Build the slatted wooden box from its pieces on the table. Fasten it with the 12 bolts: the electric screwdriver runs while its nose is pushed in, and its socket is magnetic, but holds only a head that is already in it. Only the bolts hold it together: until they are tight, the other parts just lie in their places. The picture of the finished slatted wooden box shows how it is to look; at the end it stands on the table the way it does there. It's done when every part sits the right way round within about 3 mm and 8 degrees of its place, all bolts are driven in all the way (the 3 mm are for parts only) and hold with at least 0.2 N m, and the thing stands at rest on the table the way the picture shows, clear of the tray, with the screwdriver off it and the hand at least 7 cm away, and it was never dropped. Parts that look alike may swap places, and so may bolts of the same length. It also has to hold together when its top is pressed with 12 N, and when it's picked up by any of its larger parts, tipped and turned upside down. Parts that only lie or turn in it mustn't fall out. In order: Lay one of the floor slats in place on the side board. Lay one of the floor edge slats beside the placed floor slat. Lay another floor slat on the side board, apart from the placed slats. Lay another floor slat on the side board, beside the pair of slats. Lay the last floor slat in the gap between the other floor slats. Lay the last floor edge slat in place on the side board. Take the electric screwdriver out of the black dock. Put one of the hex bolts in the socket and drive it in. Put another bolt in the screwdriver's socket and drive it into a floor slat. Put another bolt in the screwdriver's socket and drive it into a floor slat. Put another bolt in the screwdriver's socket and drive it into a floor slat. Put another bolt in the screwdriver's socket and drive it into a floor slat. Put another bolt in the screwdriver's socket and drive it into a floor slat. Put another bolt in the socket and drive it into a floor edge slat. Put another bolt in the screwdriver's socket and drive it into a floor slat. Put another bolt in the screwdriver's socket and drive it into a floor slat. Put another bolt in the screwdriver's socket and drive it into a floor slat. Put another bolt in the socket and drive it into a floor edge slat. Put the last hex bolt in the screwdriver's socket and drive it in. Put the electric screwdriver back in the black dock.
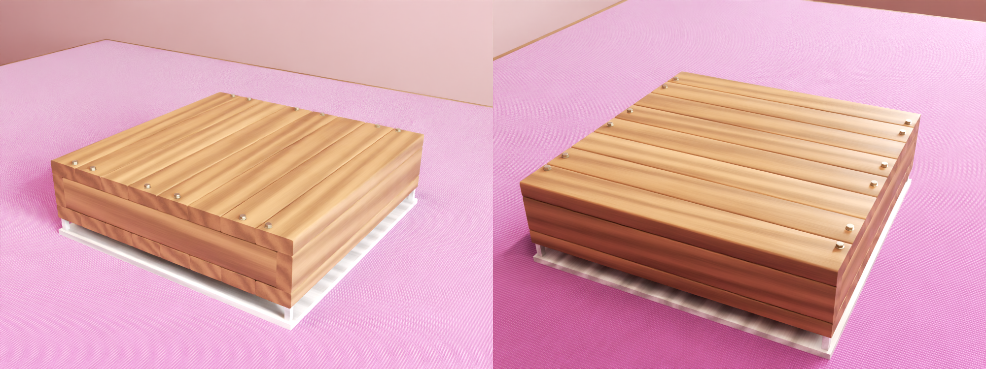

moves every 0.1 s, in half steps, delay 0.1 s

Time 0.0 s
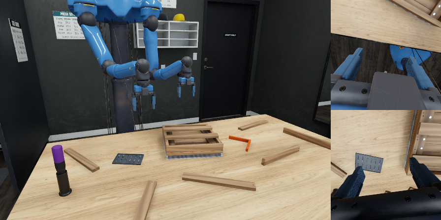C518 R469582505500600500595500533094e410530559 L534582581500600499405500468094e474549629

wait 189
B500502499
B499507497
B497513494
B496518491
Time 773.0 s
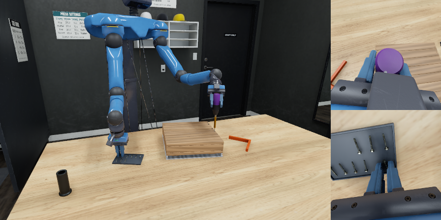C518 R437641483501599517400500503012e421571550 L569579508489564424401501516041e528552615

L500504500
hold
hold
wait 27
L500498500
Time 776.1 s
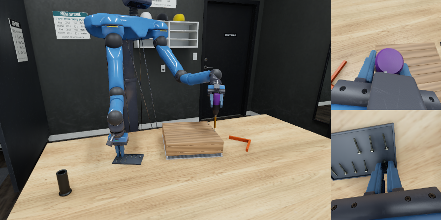C518 R437641483501599517400500503012e421571550 L569579508489564424401501516041e528552615

L500492500
L497492500
hold
hold
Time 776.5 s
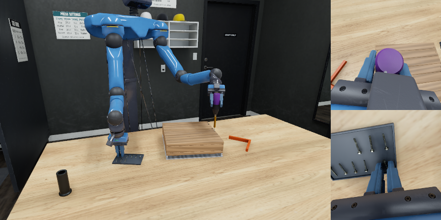C518 R437641483501599517400500503012e421571550 L569578508488564424401501516041e528552615

L498498499
L500502500
L500504500
L500504500
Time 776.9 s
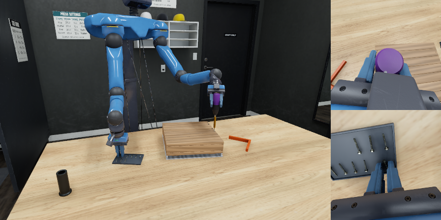C518 R437641483500599517400500503012e421571550 L569579508488564424401501516041e528552615

L498502499
hold
hold
hold
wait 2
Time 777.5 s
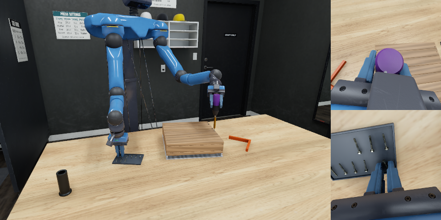C518 R437641483500599517400500503012e421571550 L569580508488564424401501516041e527552615

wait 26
R500500500500500500497
L500502500
L500508500
R500500500500500500497 L499512502
L499512502
